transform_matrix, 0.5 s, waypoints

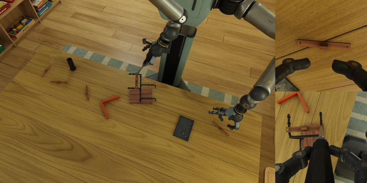R 391 -93 308, 15 -42 -90, -94 -34 0, 21, tips 0 -21 144, 23 77 145, 0 18 145, -23 78 145. L 489 446 65, 14 -11 -98, 50 87 -3, 31, tips 0 25 129, 23 -103 129, 0 -24 131, -23 -102 129. Base. Camera 1101 117 1143, -50 -19 -85, -36 93 0
right matrix: 0.308 -0.939 0.151 0.391 -0.840 -0.343 -0.420 -0.093 0.446 0.003 -0.895 0.308; gripper: 0.021; thumb: 0.000 -0.021 0.144; index: 0.023 0.077 0.145; middle: 0.000 0.018 0.145; ring: -0.023 0.078 0.145
left matrix: -0.856 0.498 0.137 0.489 0.487 0.867 -0.111 0.446 -0.174 -0.029 -0.984 0.065; gripper: 0.031; thumb: 0.000 0.025 0.129; index: 0.023 -0.103 0.129; middle: 0.000 -0.024 0.131; ring: -0.023 -0.102 0.129
base: 0.000 0.000 0.000

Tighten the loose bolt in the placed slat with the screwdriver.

right matrix: 0.322 -0.939 0.121 0.422 -0.882 -0.344 -0.323 -0.097 0.345 -0.002 -0.939 0.346; gripper: 0.006; thumb: 0.000 -0.001 0.136; index: 0.023 0.078 0.145; middle: 0.000 -0.012 0.131
left matrix: -0.856 0.498 0.137 0.489 0.486 0.867 -0.111 0.446 -0.174 -0.028 -0.984 0.065; gripper: 0.032; index: 0.023 -0.102 0.129
